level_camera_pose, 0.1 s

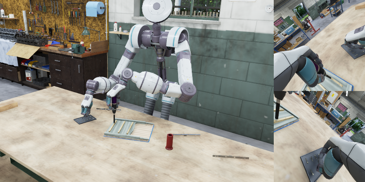R -370 824 1734, -9 100 -3, -30 -5 -95, 0, tips 24 50 133, 28 66 135, 9 55 83. L -148 686 1613, 3 100 2, 73 -3 69, 23, tips 22 -30 152, 34 -73 154, 9 -75 154. Base. Camera 1608, 1 33 94, 100 -3 0
R408706684491600497470495405000t500500500i500500500m500500500 L463671653503600502573497569023t500500500i500500500m500500500 B500500500

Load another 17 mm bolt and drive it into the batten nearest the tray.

R413705681478597492485488402000t500502499i500498499 L463668653503600502573496569008t502464487i497515494m498519490
